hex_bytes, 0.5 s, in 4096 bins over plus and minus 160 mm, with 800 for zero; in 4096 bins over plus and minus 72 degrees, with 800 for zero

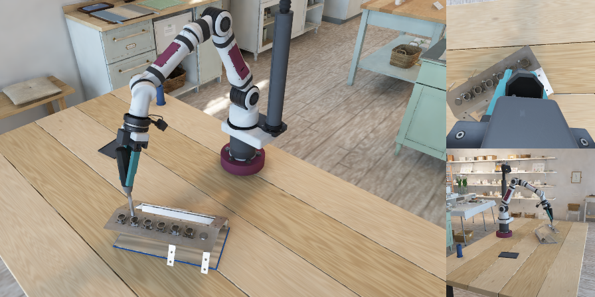R -259 616 709, -24 90 -36, -64 13 75, 28. Camera 850, 0 59 81, 100 0 0

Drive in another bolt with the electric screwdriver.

83477B8267987C37DEFFF
